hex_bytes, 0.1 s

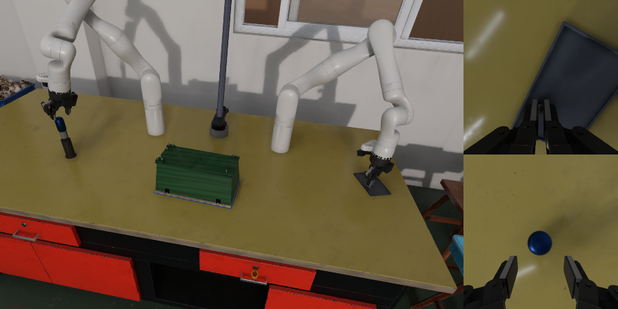R -681 578 1069, -35 91 23, 55 0 84, 54. L 632 772 938, 0 100 0, 83 0 56, 5. Camera 809, 3 58 82, 100 -5 0

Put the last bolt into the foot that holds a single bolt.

8008008008008008005E780080180A800800800E9B
